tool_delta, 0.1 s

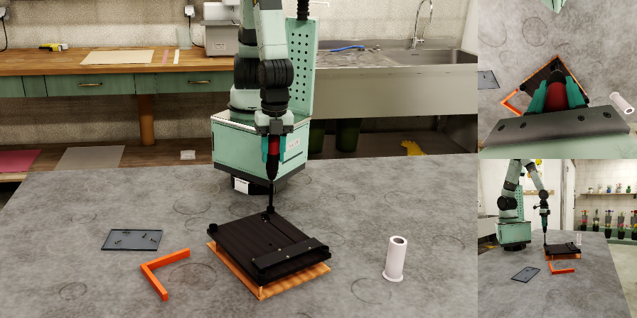R 90 490 1128, 0 100 -1, 100 1 9, 34. Camera 712, 0 40 92, 100 0 0

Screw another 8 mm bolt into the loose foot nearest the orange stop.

R500500505501499500466
